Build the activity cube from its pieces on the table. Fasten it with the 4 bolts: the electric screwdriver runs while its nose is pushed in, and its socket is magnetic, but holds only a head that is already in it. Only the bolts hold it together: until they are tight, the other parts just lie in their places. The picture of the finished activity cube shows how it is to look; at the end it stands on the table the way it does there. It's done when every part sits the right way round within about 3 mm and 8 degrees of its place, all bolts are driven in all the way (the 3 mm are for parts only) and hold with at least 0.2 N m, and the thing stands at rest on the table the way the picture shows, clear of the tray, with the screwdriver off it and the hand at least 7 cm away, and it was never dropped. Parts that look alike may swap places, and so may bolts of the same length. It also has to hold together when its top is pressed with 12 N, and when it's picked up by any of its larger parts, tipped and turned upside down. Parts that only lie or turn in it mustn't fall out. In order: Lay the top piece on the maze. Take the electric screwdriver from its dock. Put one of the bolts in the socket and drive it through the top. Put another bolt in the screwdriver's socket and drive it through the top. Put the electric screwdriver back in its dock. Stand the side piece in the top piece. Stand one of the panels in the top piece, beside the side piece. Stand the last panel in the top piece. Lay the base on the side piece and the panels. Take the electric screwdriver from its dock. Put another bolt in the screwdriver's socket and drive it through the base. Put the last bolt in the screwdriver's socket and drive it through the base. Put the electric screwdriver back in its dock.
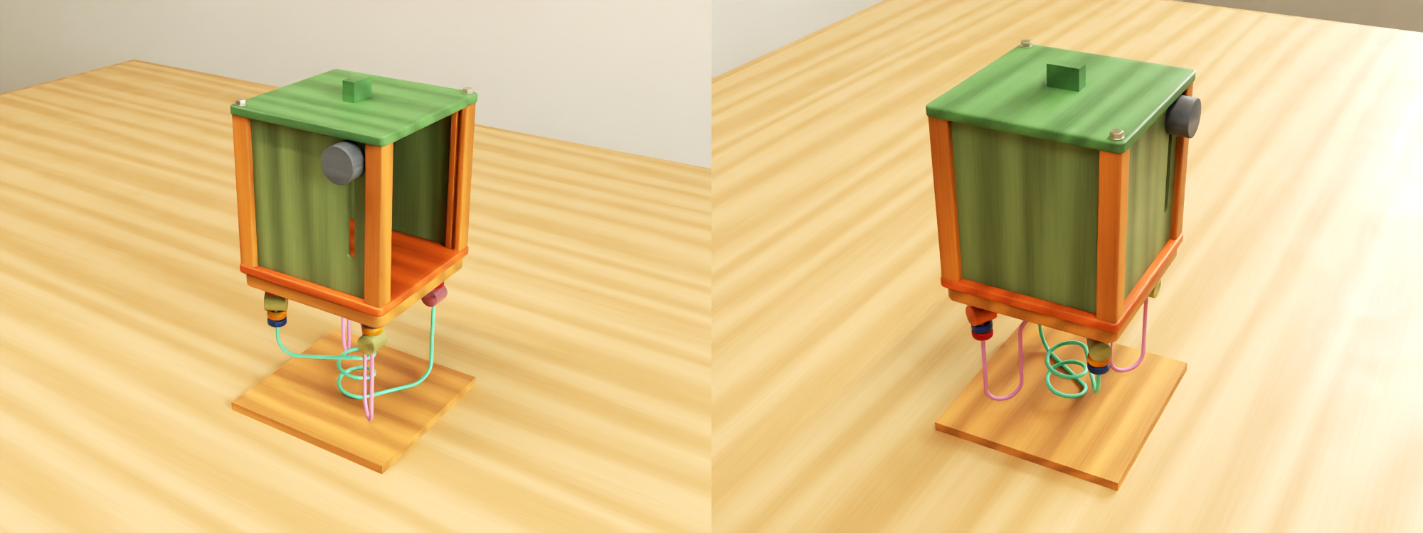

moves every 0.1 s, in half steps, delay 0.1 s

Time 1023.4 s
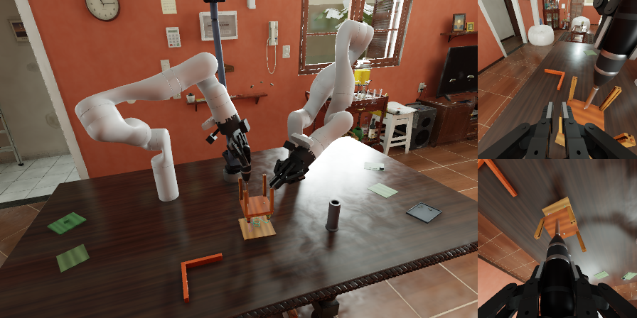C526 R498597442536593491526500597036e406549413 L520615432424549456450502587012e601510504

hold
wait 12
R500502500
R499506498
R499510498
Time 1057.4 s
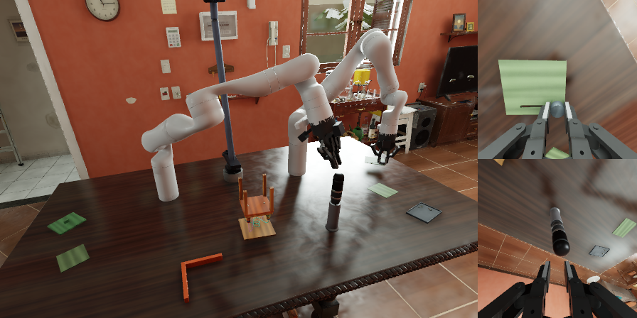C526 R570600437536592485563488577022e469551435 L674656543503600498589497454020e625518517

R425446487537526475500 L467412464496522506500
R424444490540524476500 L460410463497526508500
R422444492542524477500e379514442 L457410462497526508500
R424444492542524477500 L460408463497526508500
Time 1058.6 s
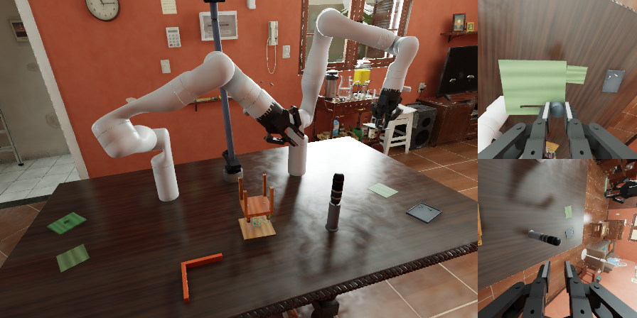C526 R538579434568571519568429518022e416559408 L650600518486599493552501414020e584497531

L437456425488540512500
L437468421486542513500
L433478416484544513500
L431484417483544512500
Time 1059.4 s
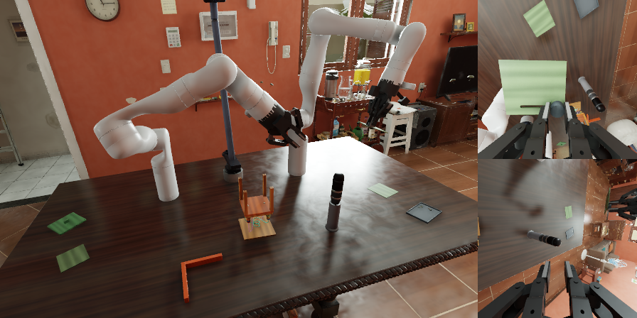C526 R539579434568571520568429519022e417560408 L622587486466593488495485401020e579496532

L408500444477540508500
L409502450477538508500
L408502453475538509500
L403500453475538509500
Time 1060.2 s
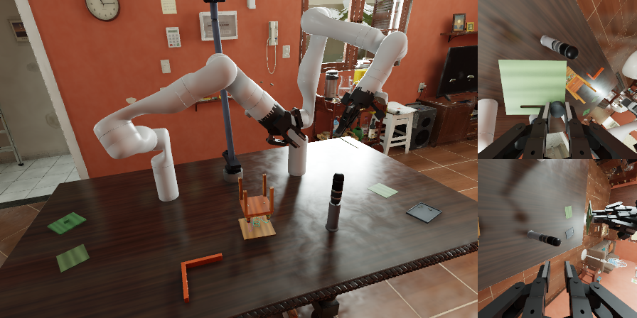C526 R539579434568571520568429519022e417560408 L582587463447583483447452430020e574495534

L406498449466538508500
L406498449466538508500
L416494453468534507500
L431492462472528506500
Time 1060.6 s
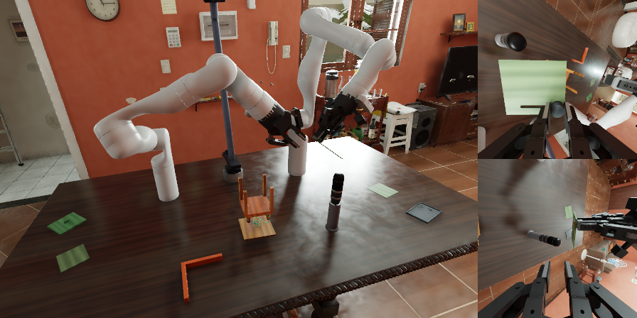C526 R539579434568571520568429519022e417560408 L561586453437576482434436461020e574495532

L450494471478520505500
L466498482486512504500
L484498489493506503500
hold
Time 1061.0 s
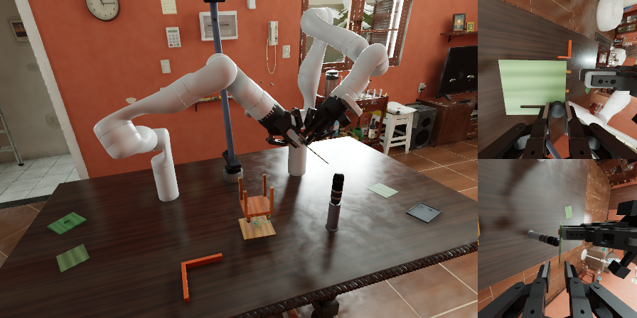C526 R539579434568571519568429519022e417560408 L549584447432571481431430482020e574496529

L502500499
hold
hold
hold
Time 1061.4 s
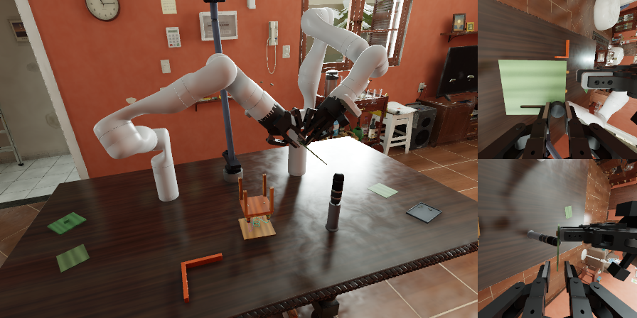C526 R539579434568571519568429519022e417560408 L548584446431570481432429484020e574496529

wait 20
R505506502500502500500
R511512504501504497500
R518520507503504497500
R521524504503504497500
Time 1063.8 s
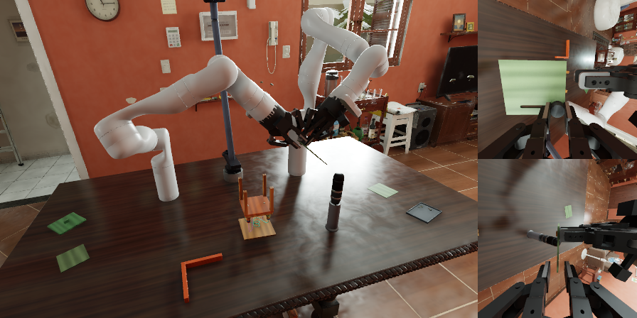C526 R540580435569570519568429518022e417560408 L548584446431570481432429484020e574496529

R522524506501502497500
R520518506
R518516505
R512514503
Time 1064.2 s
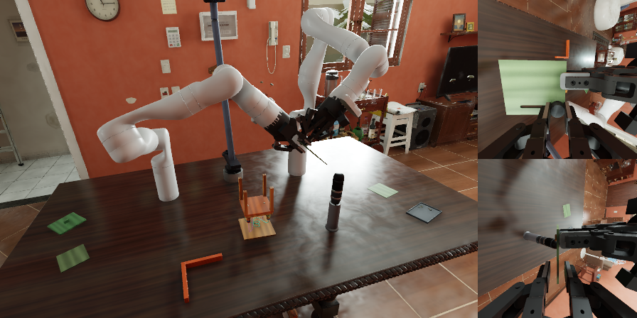C526 R544585436570569518567427516022e419562407 L548584446431570481432429484020e574496529

R508508503
hold
hold
R499500498500500500478
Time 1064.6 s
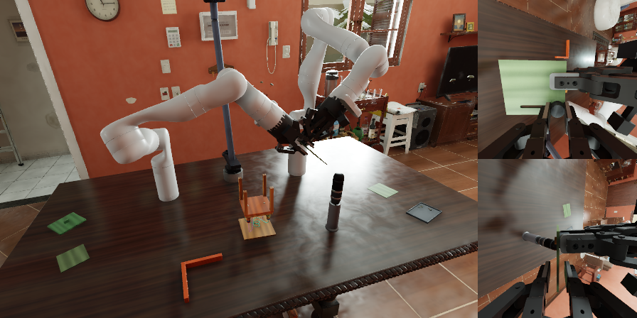C526 R546587436570569518567427516022e420563407 L548584446431570481432429484020e574496529

hold
hold
hold
hold
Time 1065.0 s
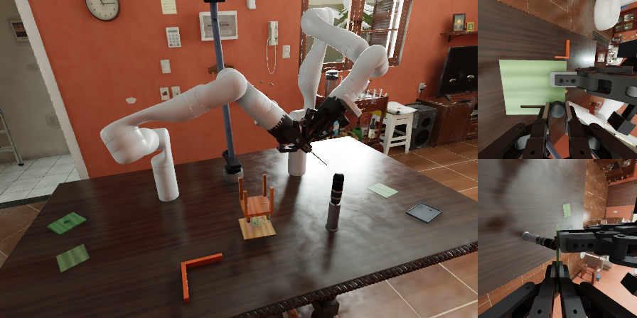C526 R546587436570569518567427516002e420563407 L548584446431570481432429484020e574496529

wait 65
L500500500500500500521
hold
hold
hold
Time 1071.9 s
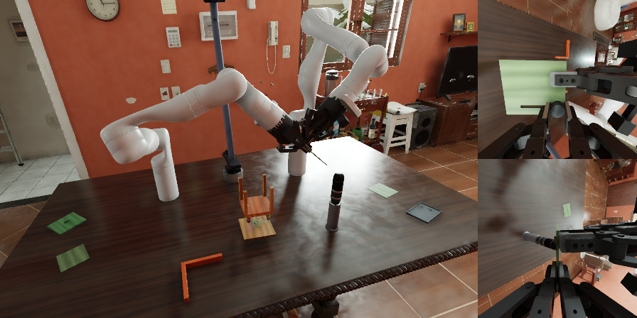C526 R546587436570569518567427516002e420563407 L548584446431570481432429484028e574496529

hold
L507492501
L517482504
L531470506
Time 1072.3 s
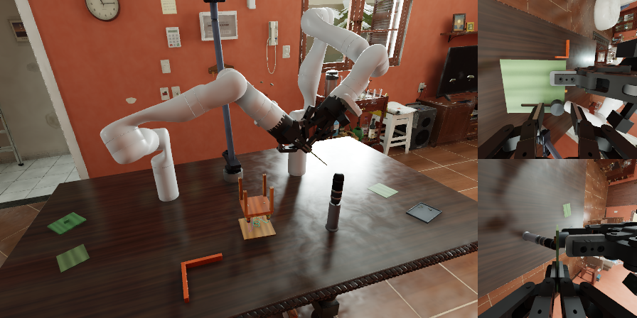C526 R546587436570569518567427516002e420563407 L549583446431570481432429484041e574496529

L540462511500500500540
L552466514501498497540
L562480521499498494540
R492500501501500502500 L568510527500496489540
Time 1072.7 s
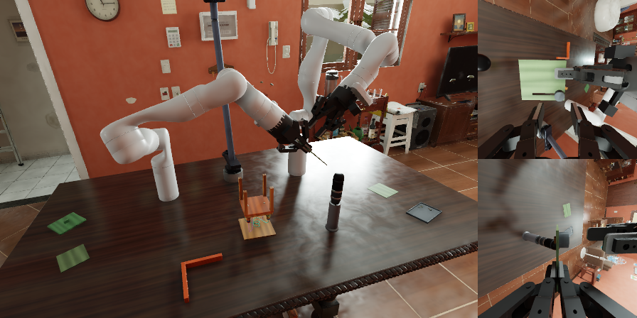C526 R546587436570569518567427516002e420563407 L558577449433571480431430483049e574496531

R477500503500502509500e497490503 L571542532500494485526
R458502503496502517500 L571566537501492482500
R440508507496502526500 L572568536498492479500
R422512506495502533500 L572566536498492479500
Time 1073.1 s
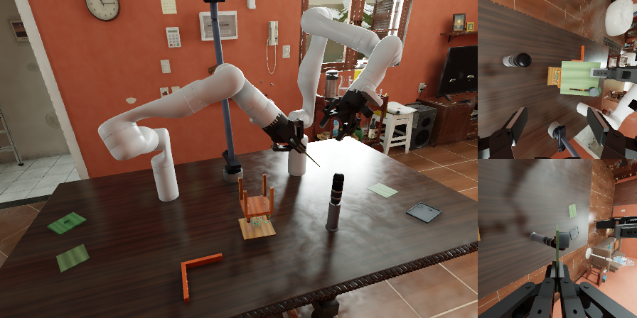C526 R540587437565574517572433516002e419561408 L573586456442578477424438480085e575495534

R408512509495502539500 L573566533499490478500
R402508510494504542500e498442529 L573566532499490478500
R402508510494504542500 L573564532499492478500
R421516508495502535500 L576564534499492478500
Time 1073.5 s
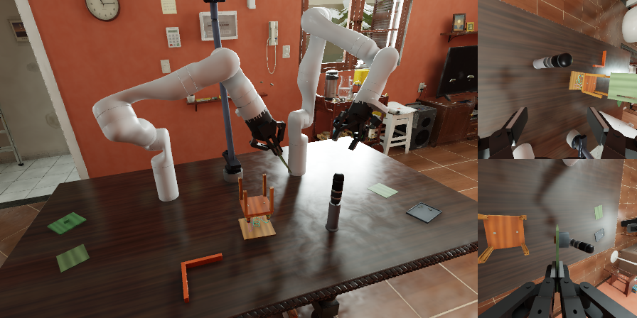C526 R521589439544589512588455516002e416549413 L589600463455585472418449476085e575495536

R446528506498502525500 L578564538499490478500
R470538502500502515500 L576564539499490478500
R487536501 L574564540499490478500
R496526502 L572564541499492478500
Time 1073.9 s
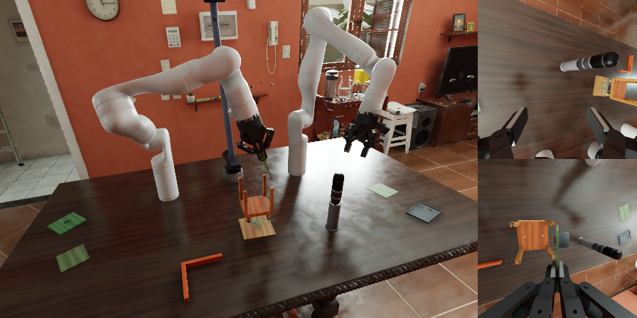C526 R511595440530595510594468515002e415545416 L605613470470590469413461471085e577495535

R501514502 L570564541499492478500
L569564544499490478500
R500500500 L570564546498490479500e522506481
L572564545497490477500
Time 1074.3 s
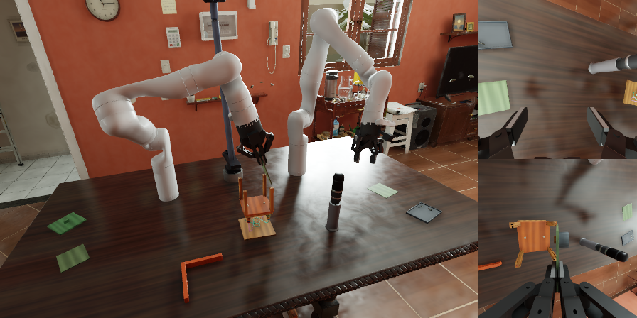C526 R511597440530595510594469515002e415546415 L620627479485593467410473466085e581496532

L569568544498490479500e550512489
L568564540498490479500e564512507
L562556538498492481500e571514522
L558548534499492483500e569516533
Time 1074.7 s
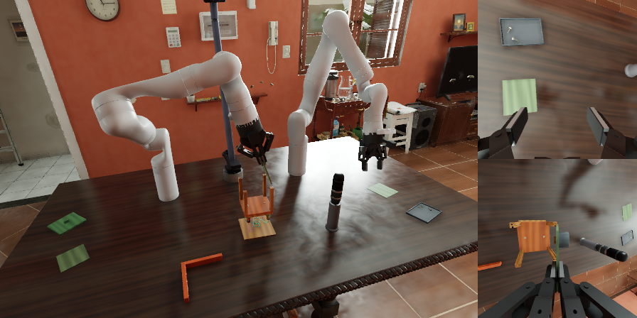C526 R511597440530595510594469515002e415546415 L635641488501594465409486461085e592499530

L548538525498494486500
L536532517497494488500e555516541
L532528514497494488500e556518554
L531528515498496490500e561522565
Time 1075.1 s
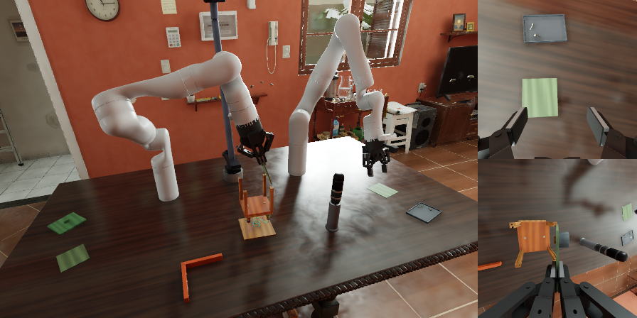C526 R511597440530595511594469515002e415546415 L644649493511593464410494457085e605502536

L527524512499496492500e562526571
L522522506e561532576
L519522503498498496500
L518520501498498496500
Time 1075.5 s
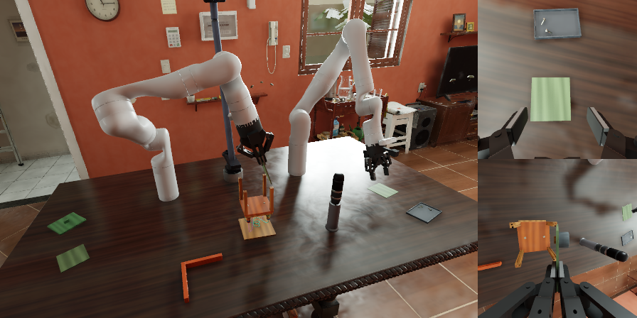C526 R511597440530595511594469515002e415546415 L649655496516592464411498455085e618508549

L518520501498498496500
L515522495498498496500
R500500500 L514526492
L506520489499500498500e542542532
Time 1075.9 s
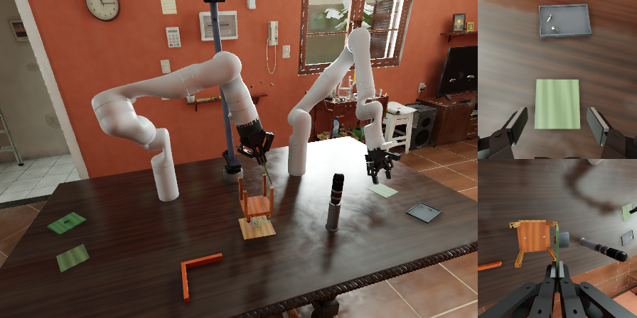C526 R511597440530595511594469515002e415546415 L652660496518592464411499454085e631517564

hold
hold
hold
hold
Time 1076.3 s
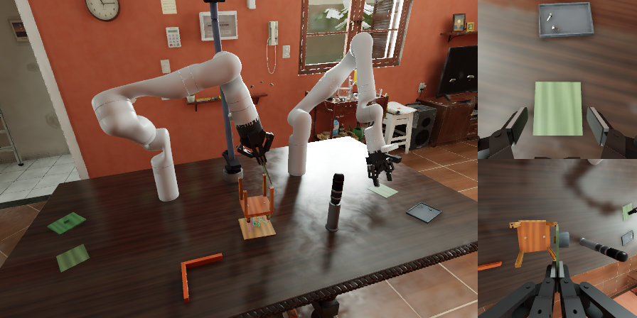C526 R511597440530595511594469515002e415546415 L653661495519591464411500454085e636523568

L500500500
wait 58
R499504498
R501510497e504512494
R501514497501500502500
R500510500
R499506498
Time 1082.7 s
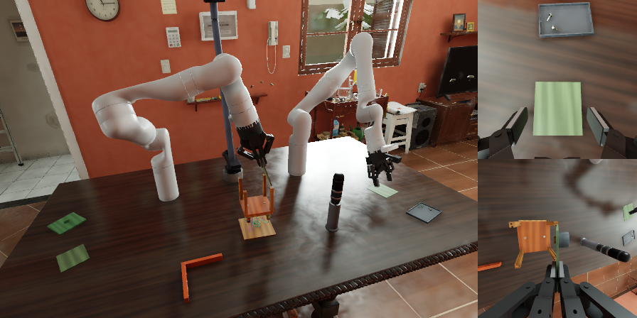C526 R511599440530595511594469515002e416548414 L653661495519591464411500454085e636523568

R497506499
hold
R498500501500500504500
R504498500500502511500
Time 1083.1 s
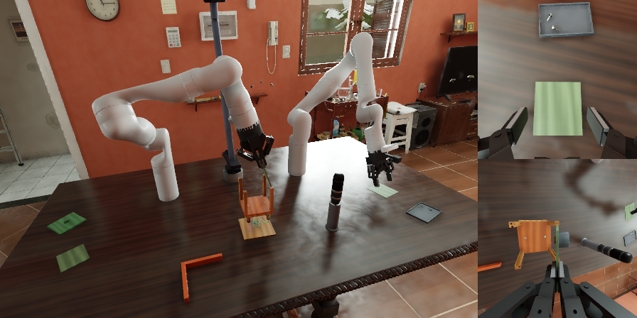C526 R511600440530595511594469515002e415548414 L653661495519591464411500454085e636523568

R510498502498502516500
R514500503496500521500
R515500504494500522500
R515500504494502522500
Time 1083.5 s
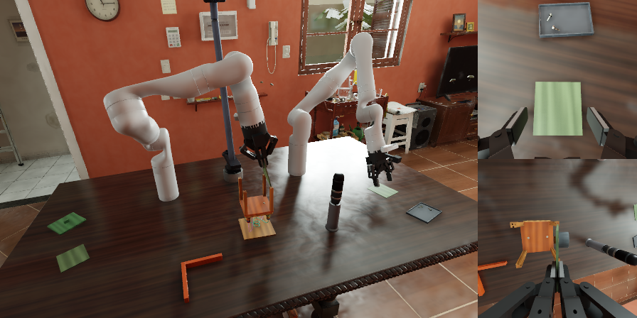C526 R513599440520598510597479515002e424545417 L653661495519591464411500454085e636523568

R514500503496502521500
R513500501496500517500
R509500500497500512500
R506498499e519486518
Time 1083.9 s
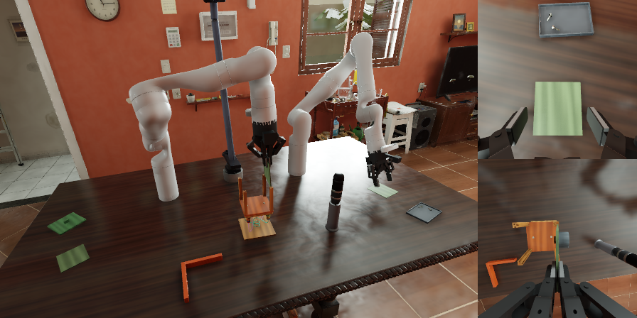C526 R516599441505600507599494515002e438543422 L653661495519591464411500454085e636523568

R505500496e504484514
R503500497500500500500
hold
hold
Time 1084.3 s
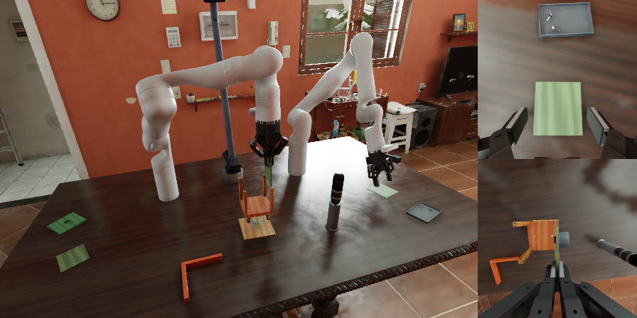C526 R517599440503600507599497514002e440540425 L653661495519591464411500454085e636523568

hold
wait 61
R499498498499500498500
R497498497
R497500497501500497500
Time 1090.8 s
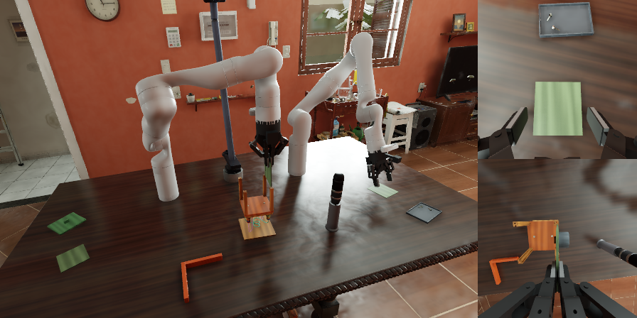C526 R517599440503600507599496515002e440540424 L653661495519591464411500454085e636523568

R498504501
R500506500500498500500
R500504500
R498504501500496500500
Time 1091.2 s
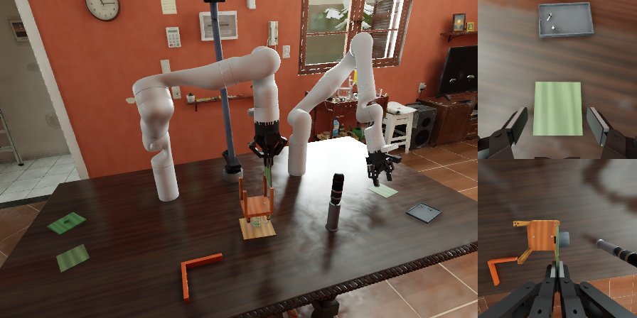C526 R516599440504600507599495515002e439540424 L653661495519591464411500454085e636523568

hold
R498504501498494501500
hold
R501504502497496503500
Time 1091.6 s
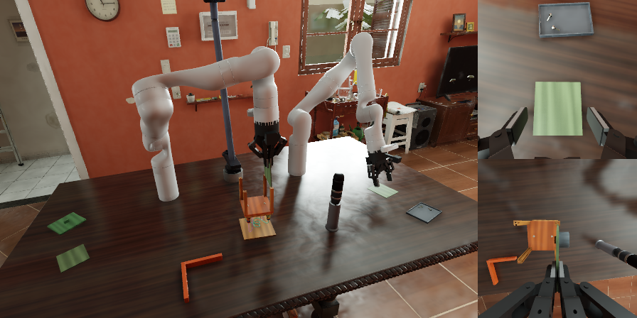C526 R516599440505600507598494517002e438541423 L653661495519591464411500454085e636523568

R502504504496498506500
R504504505494498507500
R504504505494500507500
R502504506493500505500
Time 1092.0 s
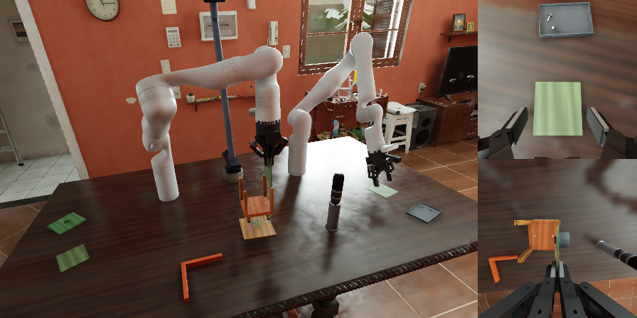C526 R517599440502600505598497518002e441540425 L653661495519591464411500454085e636523568

R501504506493502503500
hold
hold
hold
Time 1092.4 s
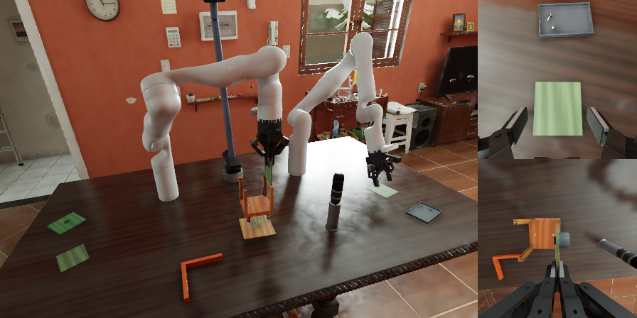C526 R517599441500600502599500516002e443539427 L653661495519591464411500454085e636523568

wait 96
R498502501
R498500501498500496500
R496498502498502494500
R496496500498502494500
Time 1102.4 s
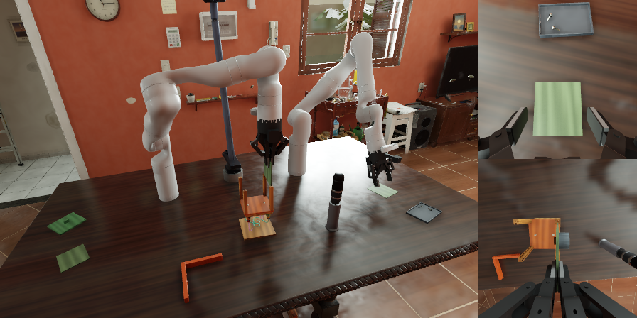C526 R517599441500600502599499516002e442539427 L653661495519591464411500454085e636523568

R497496499498502494500
R497496499498502494500
R497498499498502496500
R500502500
